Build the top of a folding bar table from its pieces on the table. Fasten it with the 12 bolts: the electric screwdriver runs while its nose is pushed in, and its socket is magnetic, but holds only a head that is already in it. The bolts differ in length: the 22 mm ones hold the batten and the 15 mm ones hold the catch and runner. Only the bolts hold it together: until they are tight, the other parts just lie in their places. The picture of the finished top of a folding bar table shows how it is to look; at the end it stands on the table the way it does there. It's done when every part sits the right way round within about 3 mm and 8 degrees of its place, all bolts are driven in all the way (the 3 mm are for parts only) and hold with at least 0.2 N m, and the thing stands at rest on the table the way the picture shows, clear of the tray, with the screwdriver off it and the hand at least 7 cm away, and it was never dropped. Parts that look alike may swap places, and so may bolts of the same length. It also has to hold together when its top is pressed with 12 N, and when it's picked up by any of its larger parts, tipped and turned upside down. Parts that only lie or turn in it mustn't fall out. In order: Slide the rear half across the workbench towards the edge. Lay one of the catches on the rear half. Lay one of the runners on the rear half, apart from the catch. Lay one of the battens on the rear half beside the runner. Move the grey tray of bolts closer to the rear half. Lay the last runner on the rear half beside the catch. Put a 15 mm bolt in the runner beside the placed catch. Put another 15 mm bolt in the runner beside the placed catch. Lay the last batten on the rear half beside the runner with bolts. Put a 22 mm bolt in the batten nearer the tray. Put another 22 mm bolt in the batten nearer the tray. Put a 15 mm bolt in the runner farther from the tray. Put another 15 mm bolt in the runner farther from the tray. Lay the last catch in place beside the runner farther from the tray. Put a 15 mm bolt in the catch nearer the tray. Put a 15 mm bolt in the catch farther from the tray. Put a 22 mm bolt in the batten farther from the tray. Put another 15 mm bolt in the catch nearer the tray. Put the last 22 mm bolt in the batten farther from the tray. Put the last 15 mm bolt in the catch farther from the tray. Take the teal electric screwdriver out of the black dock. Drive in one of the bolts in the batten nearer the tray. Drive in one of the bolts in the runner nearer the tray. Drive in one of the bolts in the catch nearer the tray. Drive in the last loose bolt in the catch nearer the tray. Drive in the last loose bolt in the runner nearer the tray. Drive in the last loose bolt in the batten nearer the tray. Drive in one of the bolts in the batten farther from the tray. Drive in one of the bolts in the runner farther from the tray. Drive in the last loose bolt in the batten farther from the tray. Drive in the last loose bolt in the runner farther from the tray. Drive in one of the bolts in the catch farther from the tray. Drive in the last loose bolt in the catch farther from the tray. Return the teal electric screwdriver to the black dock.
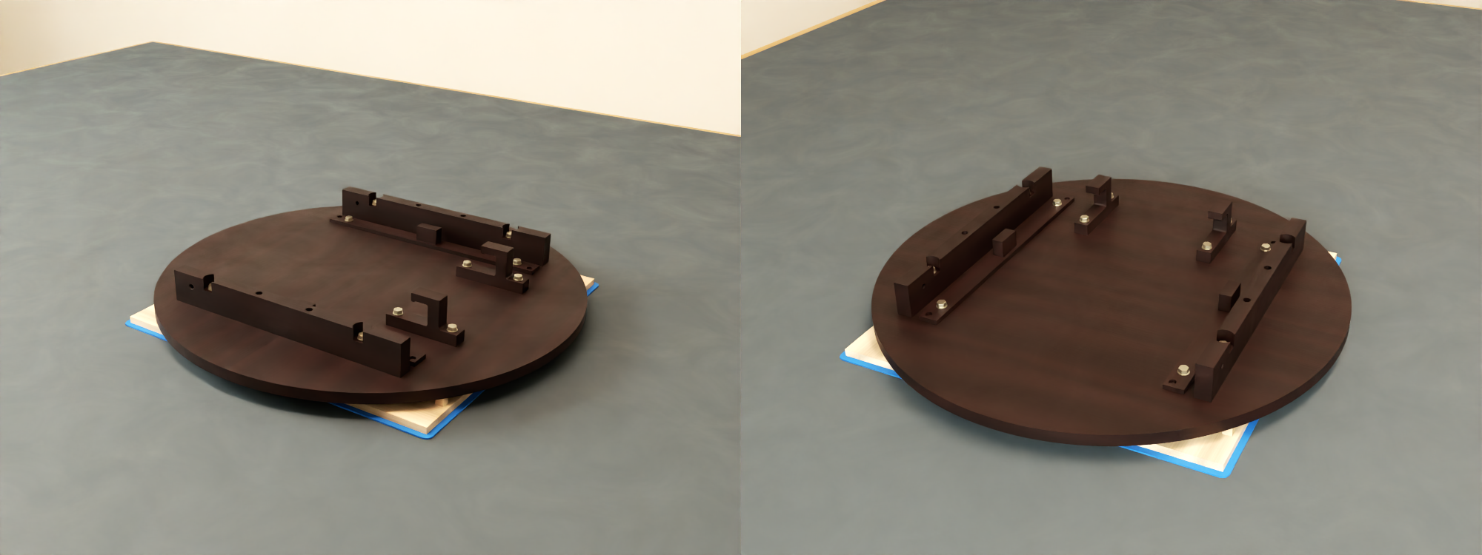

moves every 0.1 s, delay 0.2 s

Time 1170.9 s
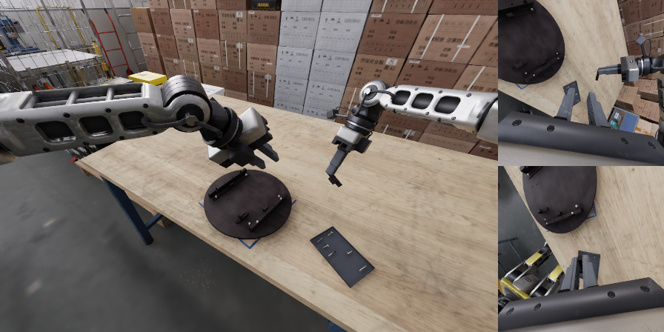C540 R555592353462589476568545558008e603531299 L514569335561572532577436497024e415527288 E487540

R472489491489513508500
R472489493489512508500
R471490494488512508500e496500503
R470490493487512508500
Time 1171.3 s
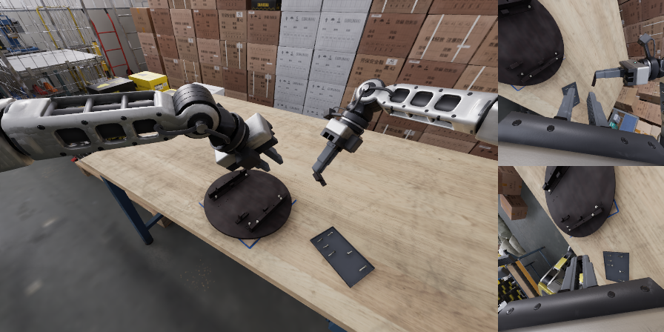C540 R543586349446580472571560535008e602532300 L515570336561572533577436497024e416528288 E487540

R471490493488511507500
R474492493488510506500
R477492493489508506500
R484495495492506505500
